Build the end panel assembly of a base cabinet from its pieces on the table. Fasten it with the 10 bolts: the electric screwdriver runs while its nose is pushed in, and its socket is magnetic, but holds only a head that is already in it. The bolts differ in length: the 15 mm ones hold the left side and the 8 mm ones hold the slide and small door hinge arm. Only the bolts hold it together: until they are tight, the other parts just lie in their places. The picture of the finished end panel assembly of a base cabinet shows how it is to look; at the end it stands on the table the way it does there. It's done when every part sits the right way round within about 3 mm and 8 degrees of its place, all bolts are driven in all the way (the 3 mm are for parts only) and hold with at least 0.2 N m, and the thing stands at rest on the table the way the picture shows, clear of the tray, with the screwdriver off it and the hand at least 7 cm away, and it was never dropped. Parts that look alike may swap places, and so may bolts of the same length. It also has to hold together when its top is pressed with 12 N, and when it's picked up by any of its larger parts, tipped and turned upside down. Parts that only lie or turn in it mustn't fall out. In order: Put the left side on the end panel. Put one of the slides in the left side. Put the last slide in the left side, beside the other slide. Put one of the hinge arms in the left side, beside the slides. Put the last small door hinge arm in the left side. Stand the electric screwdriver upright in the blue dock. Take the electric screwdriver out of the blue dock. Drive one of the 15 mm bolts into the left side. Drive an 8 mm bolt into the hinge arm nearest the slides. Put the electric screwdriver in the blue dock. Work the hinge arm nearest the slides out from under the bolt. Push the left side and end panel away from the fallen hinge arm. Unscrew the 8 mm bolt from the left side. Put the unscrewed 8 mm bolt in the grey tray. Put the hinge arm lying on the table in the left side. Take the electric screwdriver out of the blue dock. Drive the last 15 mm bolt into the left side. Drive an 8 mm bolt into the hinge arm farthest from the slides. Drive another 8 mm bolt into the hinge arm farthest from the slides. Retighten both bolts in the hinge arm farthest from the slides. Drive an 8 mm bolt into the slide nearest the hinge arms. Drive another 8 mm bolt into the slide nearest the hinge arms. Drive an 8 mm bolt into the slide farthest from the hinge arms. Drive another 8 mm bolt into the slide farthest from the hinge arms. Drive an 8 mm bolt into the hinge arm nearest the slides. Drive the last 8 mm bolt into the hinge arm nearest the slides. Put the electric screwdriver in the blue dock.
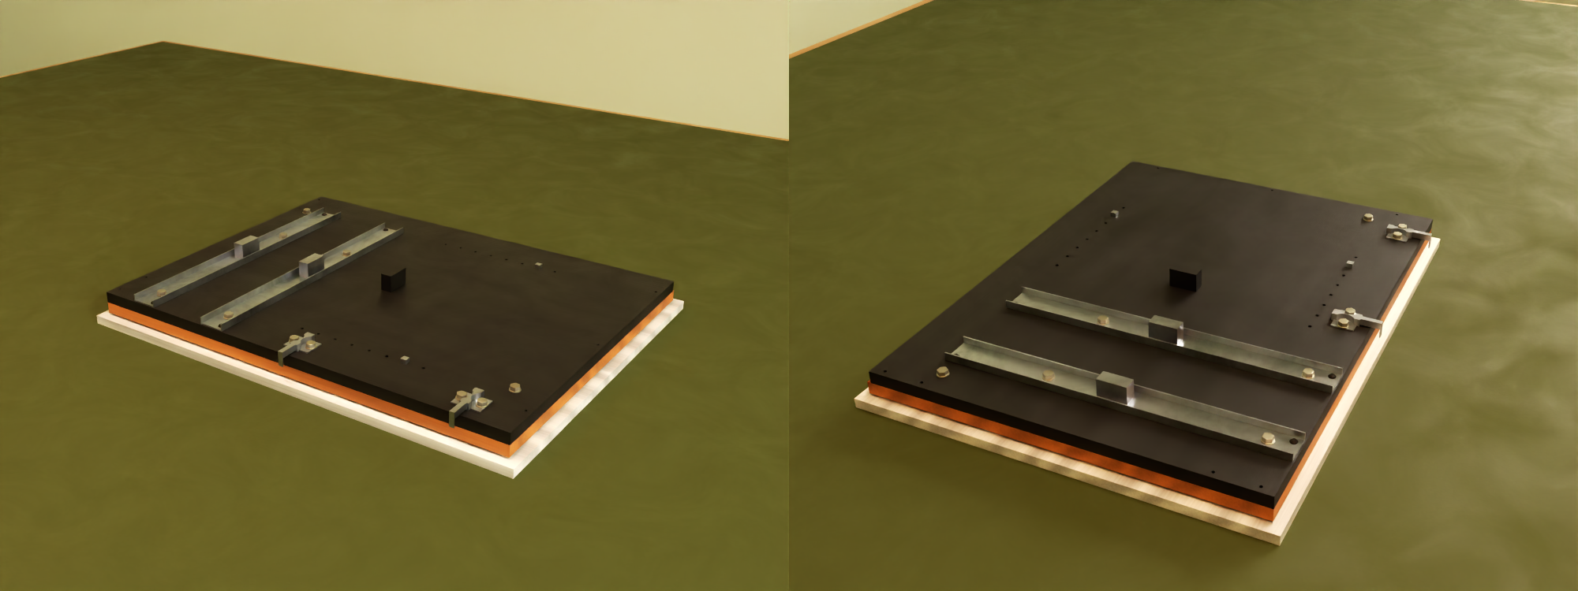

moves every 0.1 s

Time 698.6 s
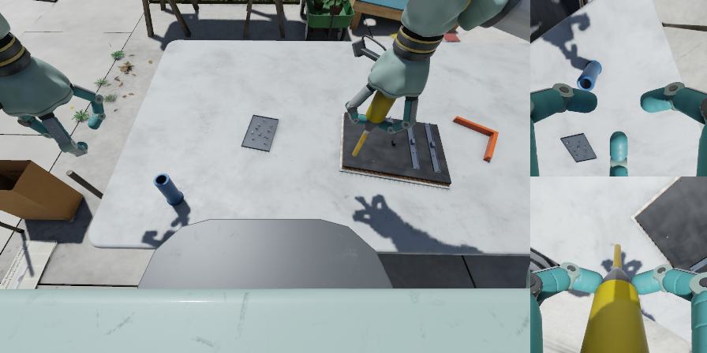C559 R559589336499600498599501512028t500476632i518511632m482511632e619542302 L416584321499600499400499501044t500530633i526485632m474485633e366537274 E500559

B507439499
B507444500
Rt500520485 B506450499
B505455499
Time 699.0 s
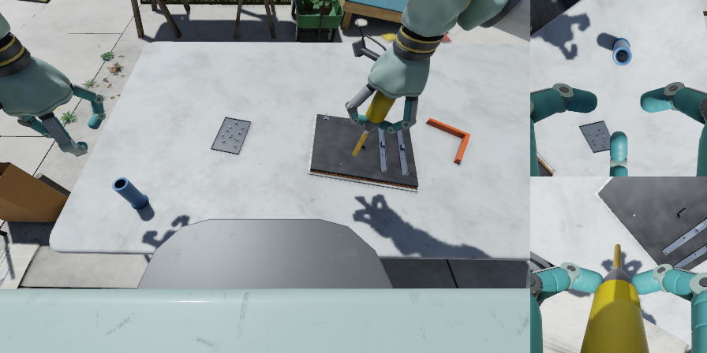C559 R555589333499600498599501512028t500476632i518511632m482511632e617542300 L413584320499600499400499501044t500530633i526485632m474485633e364537273 E500559

B504461499
B503468500
B503475500
B502482500
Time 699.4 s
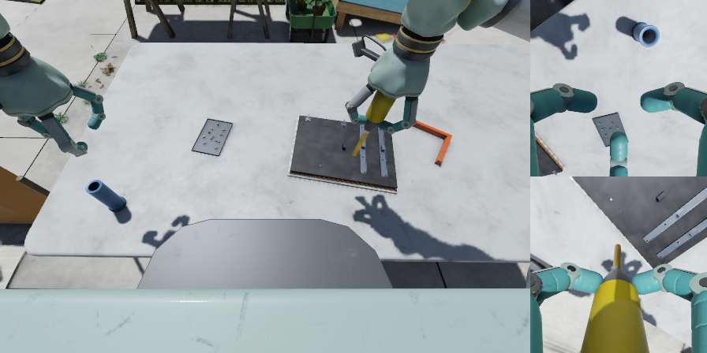C559 R558591338499600498599501513028t500476632i518511632m482511632e618544305 L415586322499600499400499500044t500530633i526485632m474485633e365540274 E500559

B501489500
hold
hold
hold
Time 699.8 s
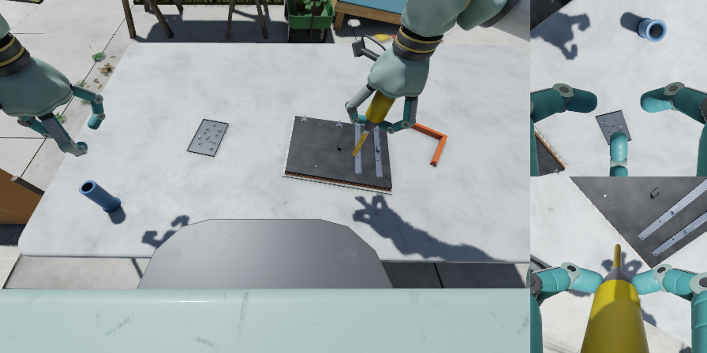C559 R553586339499600498599501513028t500476632i518511632m482511632e613540305 L410582324499600499400499500044t500530633i526485632m474485633e360535276 E500559

hold
hold
hold
hold
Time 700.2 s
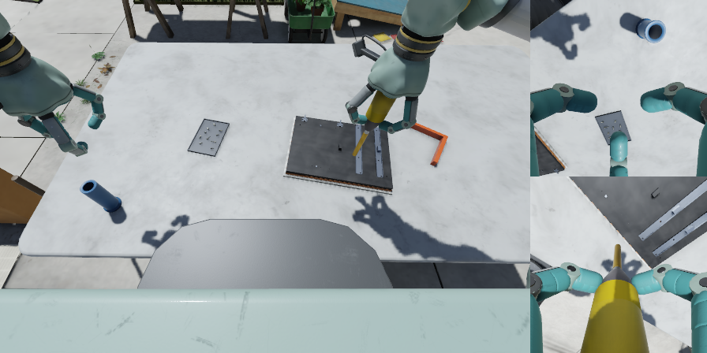C559 R553586339500600498599501513028t500476632i518511632m482511632e614540305 L411582324500600499400500501044t500530633i526485632m474485633e361535276 E500559

hold
hold
hold
hold
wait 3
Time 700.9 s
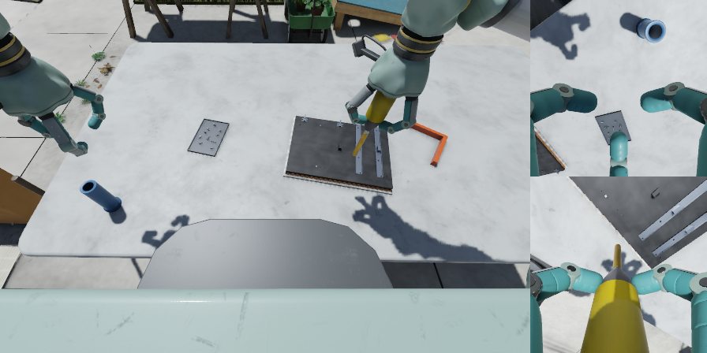C559 R553586339500600498599501513028t500476632i518511632m482511632e613540305 L411582324500600499400500501044t500530633i526485632m474485633e361535276 E500559

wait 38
Ri474485477 L502501501
L504504504500501500500
L509509511500502500500
L514514518500503500500
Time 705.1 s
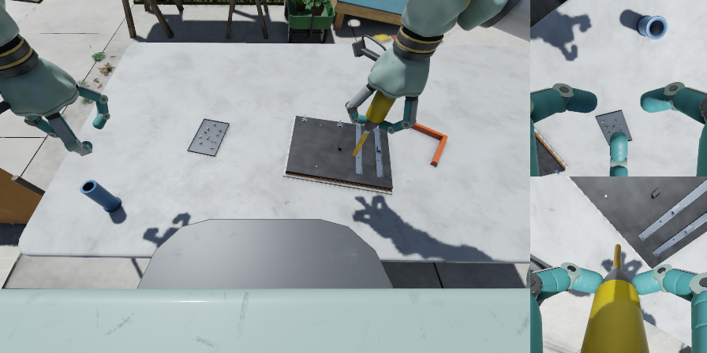C558 R553586339500600498599501513028t500476632i518511632m482511632e613540305 L412583325500600499400500501044t500530633i526485632m474485633e361536278 E500559

L520521527500504500500
L525527534500505500500
L528532540500506500500
L530536544501507500500
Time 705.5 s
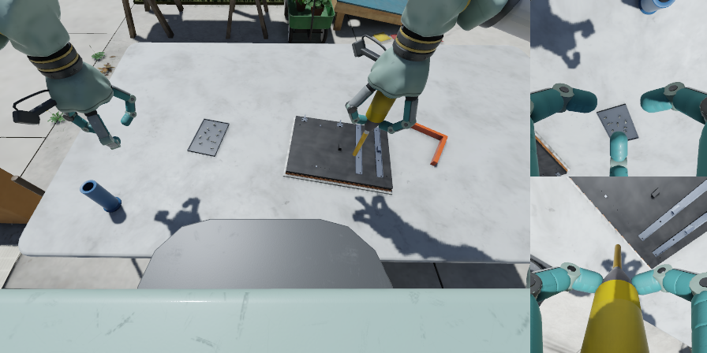C559 R553586339500600498599501513028t500476632i518511632m482511632e613540305 L419592336500600498400500507044t500530633i526485632m474485633e367538288 E500559

L531538545501507500500
L532538544501507500500
L532538544501507500500
Ri474484477 L533537544501507500500
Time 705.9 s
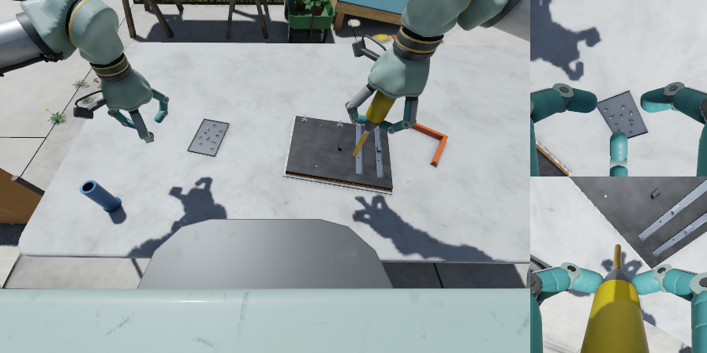C559 R553586339500600498599501513028t500476632i518511632m482511632e613540305 L427602348499600498401500513044t500530633i526485632m474485633e376543300 E500559

L533538544501507500500
L533538544501507500500
L532539545501507500500
Rm527486478 L532539545501507500500
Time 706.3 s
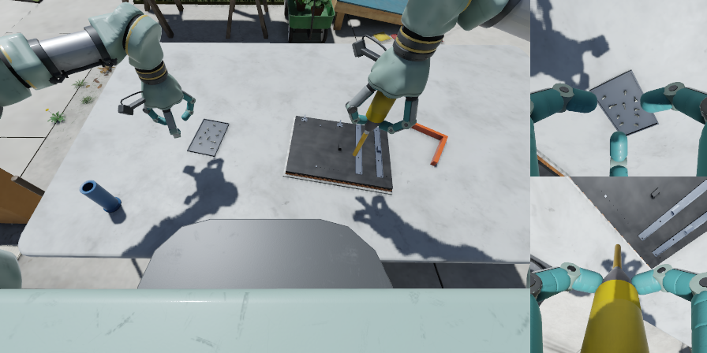C559 R553586339500600498599501513028t500476632i518511632m482511632e613540305 L438616364499600498402500521044t500530633i526485632m474485633e389549312 E500559

L530539543501507500500
L528539540501507500500
L524540534501506500500
L520540528
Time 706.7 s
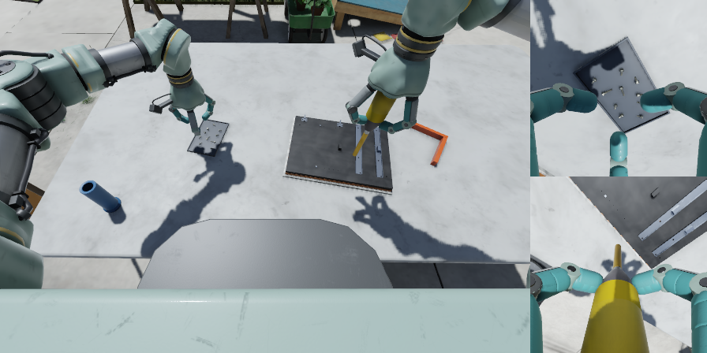C559 R553586338500600498599501513028t500476632i518511632m483511632e613540305 L446627375499600498404500528044t500530633i526485632m474485633e404557320 E500559

L515538520501503500500
L509534513
L505527506
L502519502
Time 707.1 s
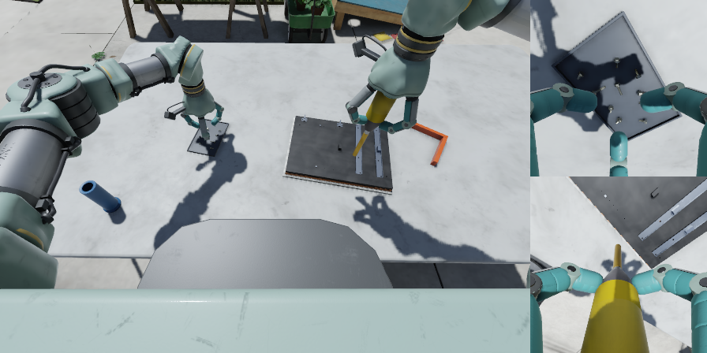C559 R553586338499600498599501513028t500476632i518511632m483511632e613540305 L449639381499600499405500530044t500530633i526485632m474485633e413563323 E500559

L501512499
hold
hold
hold
